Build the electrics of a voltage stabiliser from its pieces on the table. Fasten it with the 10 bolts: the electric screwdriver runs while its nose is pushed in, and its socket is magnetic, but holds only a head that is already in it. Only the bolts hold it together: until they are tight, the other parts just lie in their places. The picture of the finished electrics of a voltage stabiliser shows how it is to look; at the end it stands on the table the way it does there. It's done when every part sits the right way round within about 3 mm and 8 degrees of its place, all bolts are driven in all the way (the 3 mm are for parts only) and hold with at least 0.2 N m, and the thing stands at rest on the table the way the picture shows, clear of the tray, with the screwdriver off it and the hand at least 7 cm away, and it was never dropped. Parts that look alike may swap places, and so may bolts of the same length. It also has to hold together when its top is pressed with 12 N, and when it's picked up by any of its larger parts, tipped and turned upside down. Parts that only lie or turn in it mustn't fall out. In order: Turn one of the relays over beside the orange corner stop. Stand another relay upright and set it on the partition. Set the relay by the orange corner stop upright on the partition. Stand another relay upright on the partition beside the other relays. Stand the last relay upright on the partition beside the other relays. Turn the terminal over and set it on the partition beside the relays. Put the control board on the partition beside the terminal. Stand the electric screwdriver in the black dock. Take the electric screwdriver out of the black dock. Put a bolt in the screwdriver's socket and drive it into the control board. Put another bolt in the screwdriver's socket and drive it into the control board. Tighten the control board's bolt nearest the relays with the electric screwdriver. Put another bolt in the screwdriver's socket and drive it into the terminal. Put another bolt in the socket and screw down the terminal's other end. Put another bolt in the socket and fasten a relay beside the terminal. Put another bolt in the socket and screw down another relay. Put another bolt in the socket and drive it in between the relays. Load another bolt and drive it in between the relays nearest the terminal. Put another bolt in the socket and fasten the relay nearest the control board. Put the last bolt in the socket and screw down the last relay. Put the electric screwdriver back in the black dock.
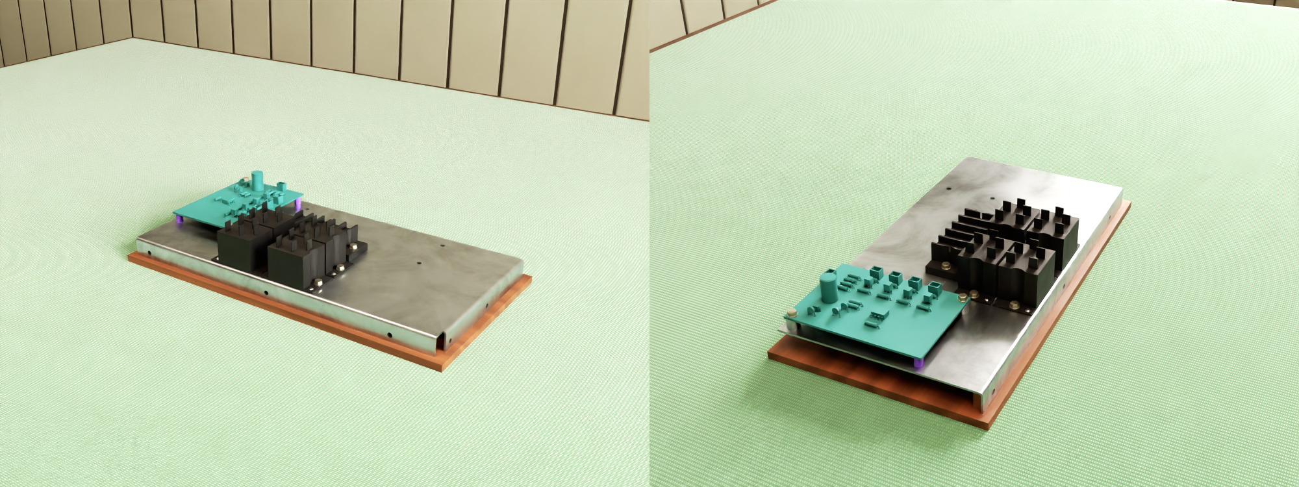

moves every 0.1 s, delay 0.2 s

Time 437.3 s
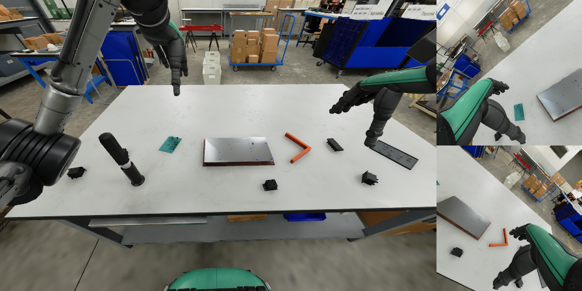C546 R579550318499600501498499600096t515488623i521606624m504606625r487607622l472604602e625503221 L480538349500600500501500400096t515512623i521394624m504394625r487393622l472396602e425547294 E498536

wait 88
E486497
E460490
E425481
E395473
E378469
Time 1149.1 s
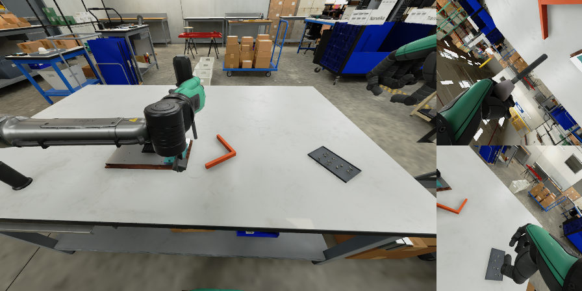C543 R590535323499600500479500598010t518530606i517565608m506543574r490541566l478539559e630524232 L476543349439509579421489440000t515438616i521450620m504468616r490462576l478464574e404529283 E502529

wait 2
Lm500500501
Li499511494
hold
Lt510487492i497511494m500501499
Lt507488493m500502498
Li494510495
hold
Li495510494
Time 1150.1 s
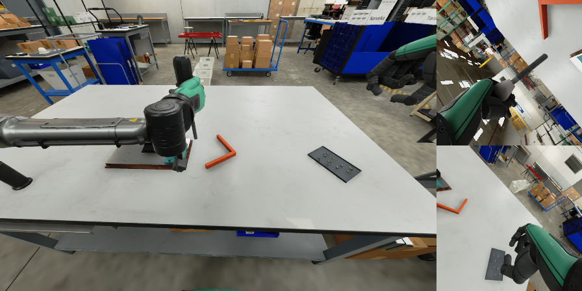C543 R590535323499600500479500598010t518530606i517565608m506543574r490541566l478539559e630524232 L476543349439509579421489440000t518438616i525452619m504468617r490462576l478464574e404529283 E502529

Li494510494
hold
hold
hold
Li496511494
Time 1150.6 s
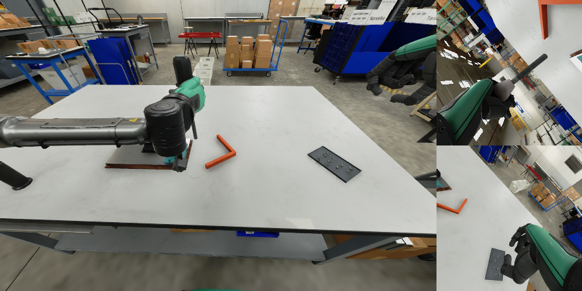C543 R590535323499600500479500598010t518530606i517565608m506543574r490541566l478539559e630524232 L476543349439509579421489440000t518438616i524453619m504468616r490462576l478464574e404529283 E502529

Lm500501500
hold
Lt508485490i500503499m499504496
Lt511485490i500506497m499502498
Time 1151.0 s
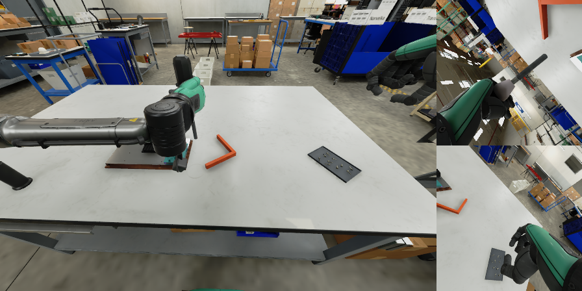C543 R590535323499600500479500598010t518530606i517565608m506543574r490541566l478539559e630524232 L476543349439509579421489440000t514439616i521452619m504468616r490462576l478464574e404529283 E502529

Lt509485490i500504499m499503497
Lt509487492i498508496m500501500
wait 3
Lt510487492
hold
Li499509496m499501500
hold
Li498509495
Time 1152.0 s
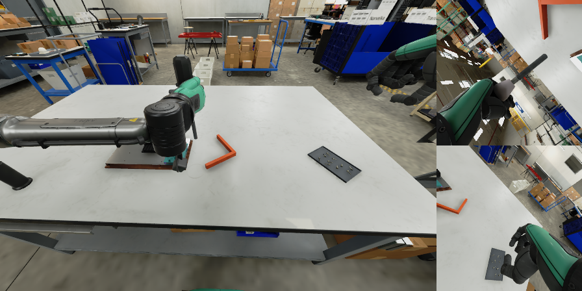C543 R590535323499600500479500598010t518530606i517565608m506543574r490541566l478539559e630524232 L476543349439509579421489440000t515438616i522452619m505468616r490462576l478464574e404529283 E502529

hold
Lt506488493
hold
Li495508495
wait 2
Li495509495
hold
Lm500501499
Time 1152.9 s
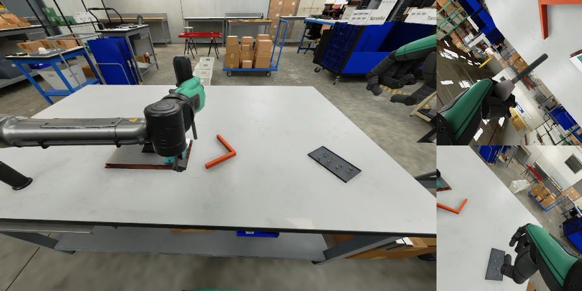C543 R590535323499600500479500598010t518530606i517565608m506543574r490541566l478539559e630524232 L476543349439509579421489440000t519438616i525454618m504467617r490462576l478464574e404529283 E502529

hold
Lt508488493
hold
hold
hold
Li497511494
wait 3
Lm500500501
Li497511493
hold
Lt509489493
Lm500501499
hold
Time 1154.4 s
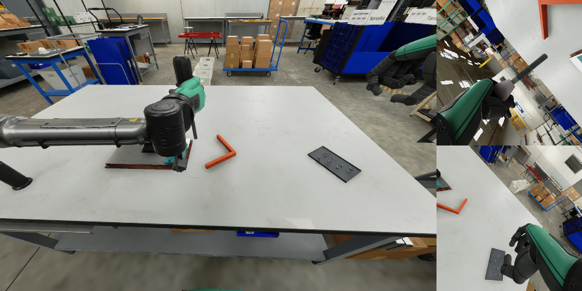C543 R590535323499600500479500598010t518530606i517565608m506543574r490541566l478539559e630524232 L476543349439509579421489440000t516438616i522454618m505468616r490462576l478464574e404529283 E502529

Lt509489494
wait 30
Lm500501499
hold
hold
hold
hold
hold
hold
hold
hold
hold
hold
hold
Lt509488493
hold
hold
hold
hold
hold
hold
hold
hold
hold
hold
hold
hold
hold
hold
hold
Rt500502500i500497499 L500497499
R502500502500497500500t500501500i500498499 L500485499500503499500
R504502505500494500500t500503499i501496498m500500499r500500499l500500499 L501472499501507498500
R506512509500490500500t500505498i501495498m500500497r500500497l501500497 L512469500503511498500
R508524512500487500500 L524474501504515497500
R511533515500484500500m500500497r500500497l501501497 L534484501504518497500e501497501
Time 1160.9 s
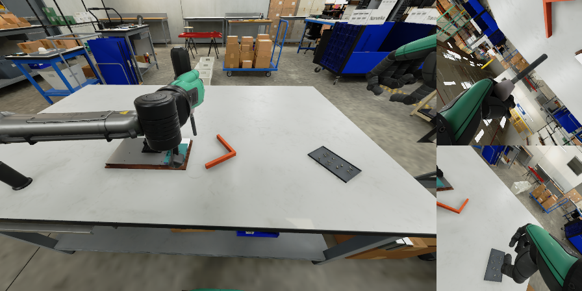C543 R591536324499600500475500597007t518531606i518563607m506543574r490541565l478539559e630523232 L476537349443509582418490444000t516438616i522454618m505468616r490462576l478464574e401527281 E502529

R511536515500483500500t500502500i500498500m500500497r500500497l501500498e500504504 L537492501504518496500
R510535515500482500500t500502500i500498500m500500497l500500498 L537498501504518496500
R509532514500482500500t500502500i500498500m500500497r500501497l500500498 L535498501504519496500
R509534513500482500500t500498502i500502502m500500506r500500505l500500504 L534502501503519496500
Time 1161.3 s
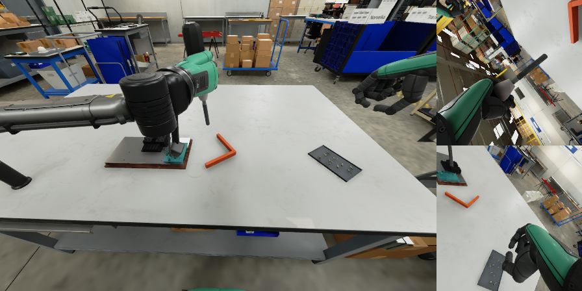C544 R594548330500600499455501589000t518536604i519558606m506543570r490541562l479540555e630525234 L489530349463505593407496463000t516438616i522454618m505468616r490462576l478464574e402525281 E502529

R509532513500482500500t500497502 L534500503503519496500
R509532513500482500500 L535500503503519495500
R509531513501482499500l500500502 L536499502503519495500
R508531513501482499500 L537500502503519495500
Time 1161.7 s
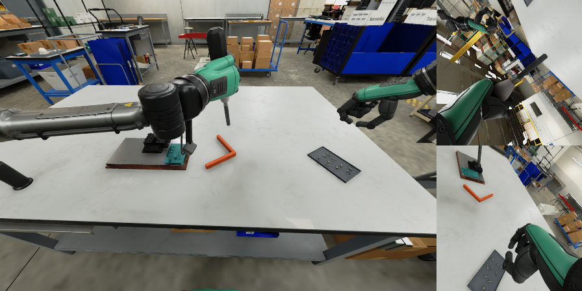C543 R598561335500600498435501576000t518536605i519558607m507543571r490541563l479539557e629526240 L503530350485501599401502485000t516438616i522454618m505468616r490462576l478464573e404529284 E502529

R509531513500482500500 L537500502503518495500e513512509
R509534513500482500500e487503529 L534501503502517496500
R510535513501482499500 L531500503502515497500
R509534512501483499500 L526499502501512497500
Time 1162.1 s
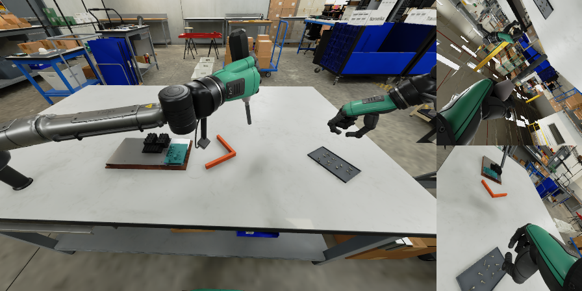C543 R602576342501600498416502554002t518534606i519560608m506543575r490541566l479539560e625527250 L521530352514495599402510515000t516438616i522454618m505468616r490462576l478464573e409535287 E502529

R508534512500484499500 L522501501500509497500
R506530511500486499500 L513499501
R504525509500489499500 L505500500
R503519506500494500500 L500498499
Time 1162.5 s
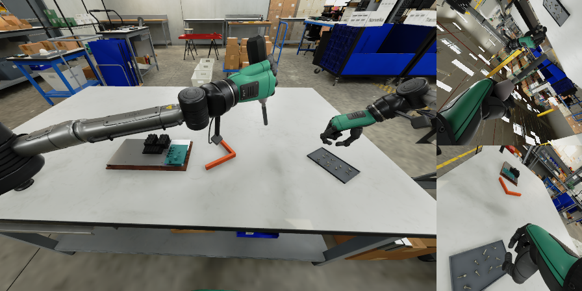C543 R606592348501600498405502531002t518534606i519560608m506543575r490541566l479539560e618532263 L533531353531492595406513532000t516438616i522454618m505468616r490462576l478464573e415541290 E502529

R502515503
R501509501501499499500
hold
hold
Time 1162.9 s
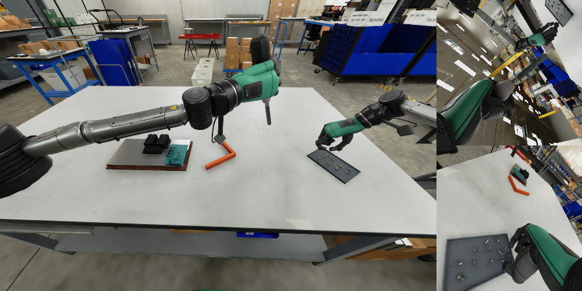C543 R608601350501600498402502521002t518534606i519560608m506543575r490541566l479539560e611537272 L535531353532492594407514533000t516438616i522454618m505468616r490462576l478464573e416542290 E502529

R500499499 L500499499500500501500
hold
hold
hold
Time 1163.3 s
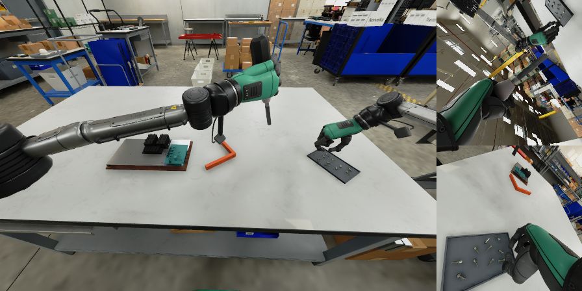C543 R608602351502600499402503521002t518534606i519560608m506543575r490541566l479539560e611538272 L535531353532491594407513533000t516438616i522454618m505468616r490462576l478464573e416542291 E502529

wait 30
R500501499500502500500t500499500i499501500
R500505498500508500500e509497492
R500509497500512501500
R500510497500512501500
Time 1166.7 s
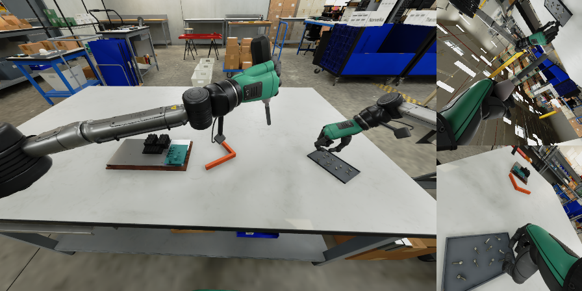C543 R608602350502600499403503523003t518534606i518560608m506543575r490541566l479539560e611538271 L535531353532491594406513533000t516438616i522454618m505468616r490462576l478464573e416542290 E502529

R499509498500509500500
R499508499500505500500
R500505499
R500502499
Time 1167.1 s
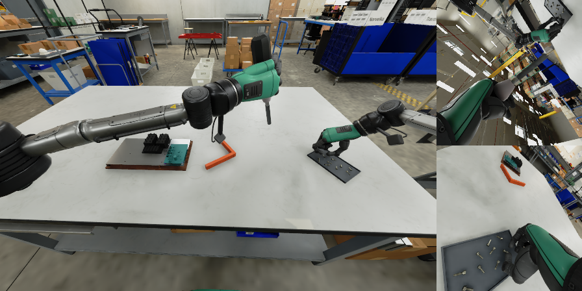C543 R608606350502600498407502537004t517534606i518561608m507543575r490541566l479539560e615537266 L535531353532491594406513533000t516438616i522454618m505468616r490462576l478464573e416541291 E502529

hold
hold
R500499500
hold
hold
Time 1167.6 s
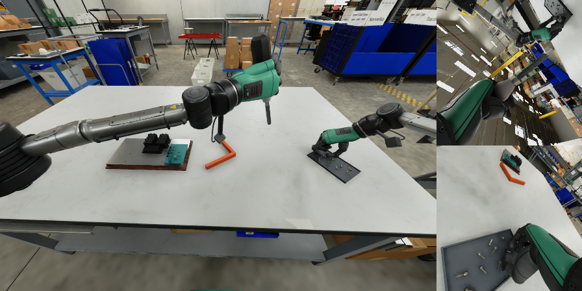C543 R608607349501600498408502538004t517534606i518561608m507543575r490541566l479539560e616538266 L535531353532491594406513533000t516438616i522454618m505468616r490462576l478464573e416541291 E502529

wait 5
R500500499
hold
R500501500
hold
hold
R500501499
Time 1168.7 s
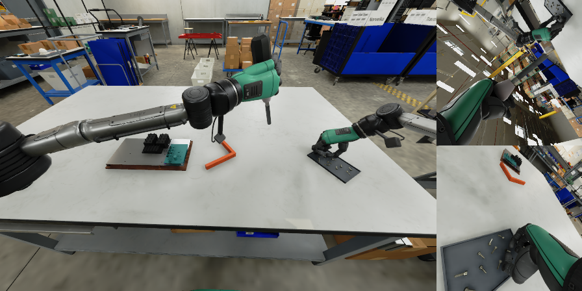C543 R608608350501600498407502538004t517534606i518560608m507543575r490541566l479539560e616538266 L535531353532491594406513533000t516438616i522454618m505468616r490462576l478464573e416541291 E502529

hold
hold
R500501499
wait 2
Rt500503500i500498501
Rt500505500i500496500
Ri501496500
Ri501495500
Ri500496501
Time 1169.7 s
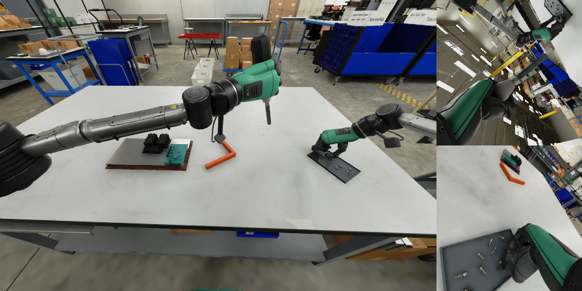C543 R608608350501600498408502538002t518535606i518559608m507543575r490541566l479539560e615538266 L535531353532491594406513533000t516438616i522454618m505468616r490462576l478464573e416541291 E502529

Rt500501500i500496501
Rt500502500i500497500
R501502499t500503500 L500499500
Rt500501499i500499499m500500499
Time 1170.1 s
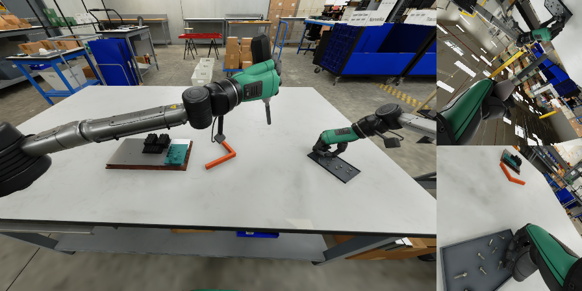C543 R608608350501600498407502538000t518539606i519553608m507543575r490541566l479539560e616538266 L535531353532491594406513533000t516438616i522454618m505468616r490462576l478464573e416541291 E502529

Rt500502498i500498499m500500497r500500498l500500498
R501501499r500500497
Rm500500497l500500497
Rm500500497r500500497
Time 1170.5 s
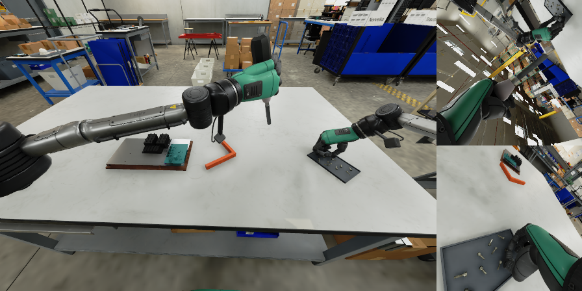C543 R608608350501600498407502538000t517539606i519553607m507543573r490541565l479539559e616538266 L535531353532491594406513533000t516438616i522454618m505468616r490462576l478464573e416541291 E502529

Rm500500497l500501498
Rm500500497r500501498l500501498 Li497510494
Re498552491
hold
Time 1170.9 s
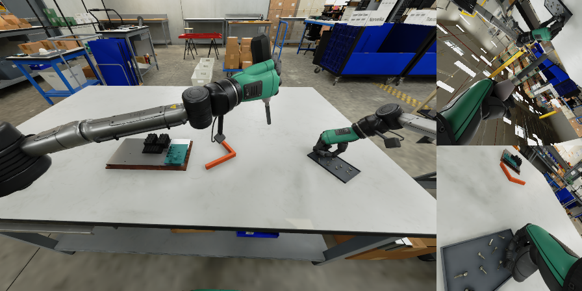C543 R608608349501600498407502538000t517539606i519553607m507544569r490541562l479539556e616538266 L535531353532491594406513533000t516438616i522454618m505468616r490462576l478464573e416541291 E502529

Rr500500499
hold
R507499498
R501497499t500501500m500500501
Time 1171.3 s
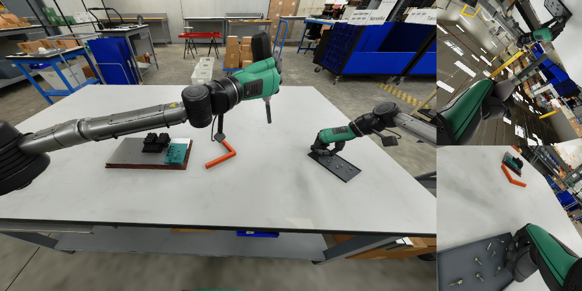C543 R605607350501600498406501535000t517539606i519552607m507544568r490541561l479540555e615549264 L535530352532491594406513533000t516438616i522453618m505468616r490462576l478464573e416541291 E502529

R500495500i500499500r500500501l500500501
R500493500
Rm500500501
Rr500500501
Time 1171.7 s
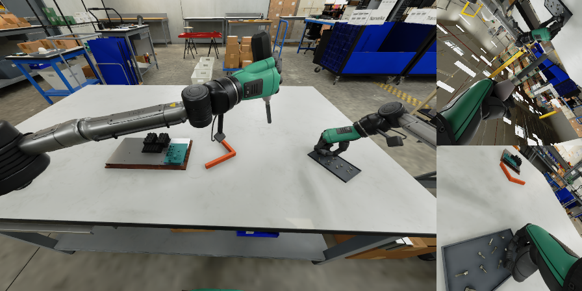C543 R608607349501600498408502538000t517539606i519552608m507544568r490541560l479540555e615550264 L535530352532491594406513533000t516438616i522453618m505468616r490462576l478464573e416541290 E502529

hold
Rm499500501l500499501 Lm500500501
hold
Rr500500501 Lm499501500
Rm500500501
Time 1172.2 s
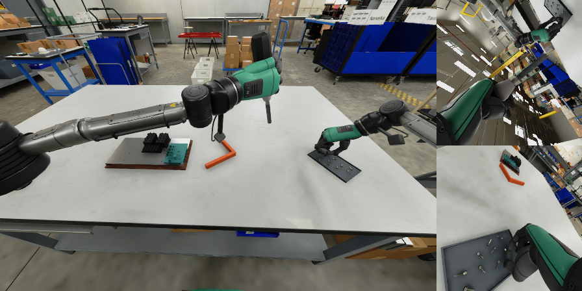C543 R608606349501600498408502538000t517539606i519552608m506543569r490541562l479540556e615550264 L535530352532491594406513533000t516438616i522453618m505468617r490462576l478464573e416541290 E502529

hold
Lm500500499
Lm501500500
hold
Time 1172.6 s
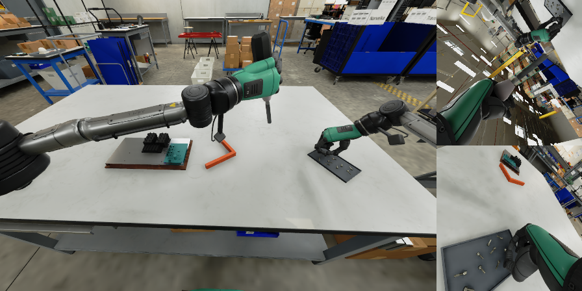C543 R608606349501600498408502538000t517539606i519552608m506543570r490541563l479539556e615550264 L535530352532491594406513533000t516438616i522453618m504468617r490462576l478464573e416541290 E502529

Lm500501500
Lm499502499
hold
Lm499501499
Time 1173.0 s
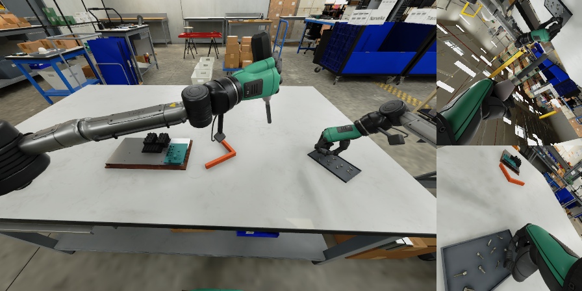C543 R608606349501600498407502538000t517539606i519552608m506543570r490541563l479539556e615550264 L535530352532491594406513533000t516438616i522453618m505468617r490462576l478464573e416541290 E502529

hold
hold
Lm500500501
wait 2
R500498500 Lm500501499
R500491499
R499480499
R494474499496502501500
R486475500490506504500
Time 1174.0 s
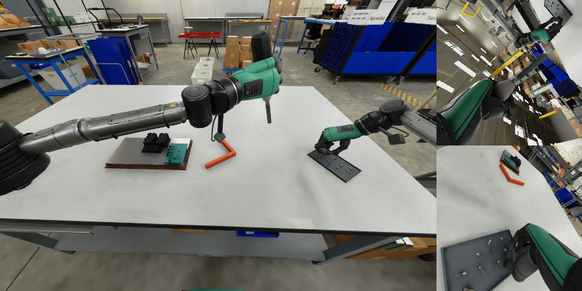C543 R608605349501600498407502538000t517539606i519552608m506543570r490541563l479539556e615549263 L535530352532491594406513533000t516438616i522453618m504468617r490462576l478464573e416541290 E502529

R480481500486509507500
R478486500485510508500
R478489500485509508500
R478490500485509509500
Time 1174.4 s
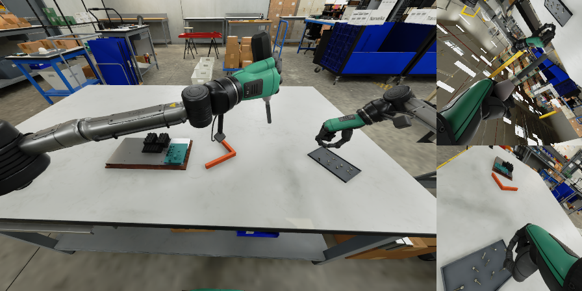C543 R604595349497599489410502543000t517539606i519552608m506543570r490541563l479539556e614547267 L535530352532491594406513533000t516438616i522453618m504468617r490462576l478464573e416541291 E502529

R479492499485509509500
R479494499486509509500
R480494499486509510500
R482495499486509511500
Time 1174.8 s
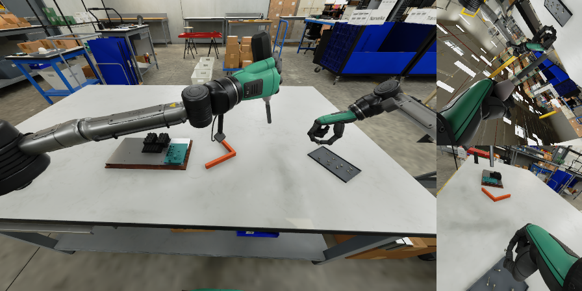C543 R593590348480592467417502556000t517539606i519552608m506543570r490541563l479539556e609546272 L535530352532491594406513533000t516438616i522453618m504468617r490462576l478464573e416541290 E502529

R482495499487510511500
R482494498488510511500
R482494498488509512500
R482494498488509513500e501506497 Lm500501499
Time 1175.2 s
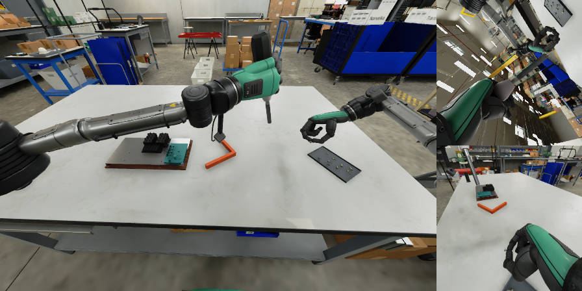C543 R585588348464582455424502565000t517539606i519552608m506543570r490541563l479539556e605548275 L535530352532491594406513533000t516438616i522453618m504468617r490462576l478464573e416541290 E502529

R481495498489509513500
R482495497489510513500
R481495497489510513500
R482495497490510514500
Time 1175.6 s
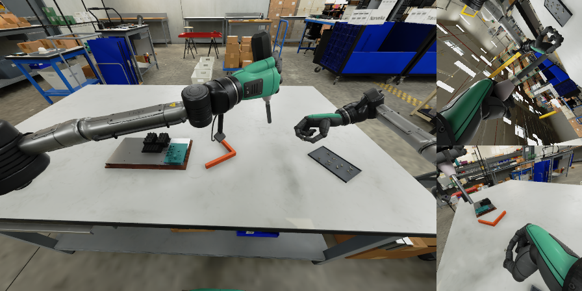C544 R576585347442563448434501575000t517539606i519552608m506543570r490541563l479539556e605551274 L535530352532491594406513533000t516438616i522453618m505468616r490462576l478464573e416541290 E502529

R481495497491509515500
R481496497491509515500
R480496497491510515500
R479495497492510515500
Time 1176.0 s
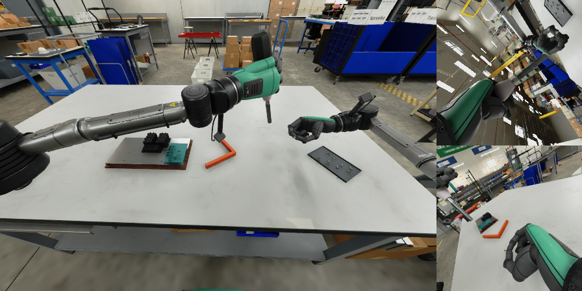C544 R567582346424542450445501584000t517539606i519552608m506543570r490541563l479539556e608557269 L535530352532491594407513533000t516438616i522453618m505468616r490462576l478464573e416541290 E502529

R478494496492510515500e503522480
R476494495493509516500e499528479
R475495494494509516500e497529478
R476495493494509515500e496527478
